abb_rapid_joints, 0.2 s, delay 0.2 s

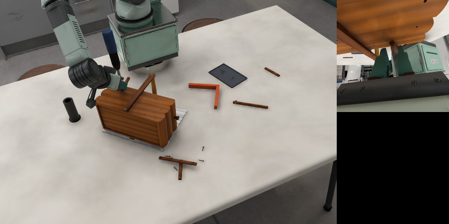R joints 61 58 42 96 -19 79 -145, 331 -206 187, -46 49 -74, -72 -69 0, 21. Camera 1239 -337 920, -67 22 -70, 39 92 -8
MoveAbsJ [61.4,57.5,42.2,95.7,-18.8,79.5,-145.0], vmax, fine, tool0;
g_MoveTo 21.3;

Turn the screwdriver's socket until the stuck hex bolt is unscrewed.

MoveAbsJ [67.2,55.7,41.5,99.5,-11.2,71.8,-137.8], vmax, fine, tool0;
